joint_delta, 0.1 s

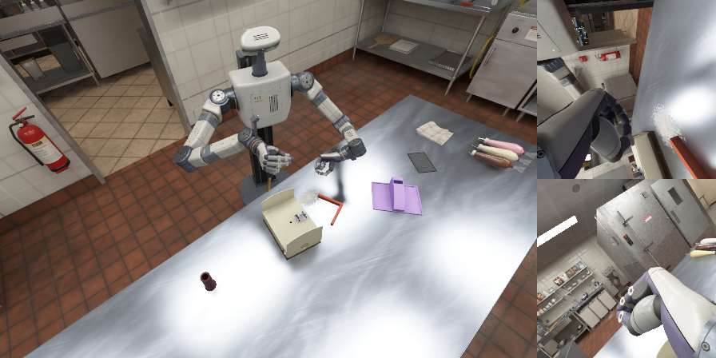R joints 67 43 -56 118 5 -55 140, 641 -83 426, 62 78 -8, 77 -59 23, 0, tips 15 31 122, 20 38 121, 4 34 118, -10 38 74, -22 37 73. L joints 24 37 -19 100 105 -88 -137, 481 136 98, 44 -71 -54, 86 52 2, 0, tips 17 -39 107, 19 -52 108, 7 -43 71, -10 -40 63, -22 -40 56. Torso joints 631. Base. Camera 1245 -323 1075, -64 17 -75, 32 94 -7

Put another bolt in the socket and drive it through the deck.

R530580488502541546465500t502516495i495488492m500499500r500502491l500502486 L500501500501500500501500t500499500i500502499m500500500r500500500l500500500 T499
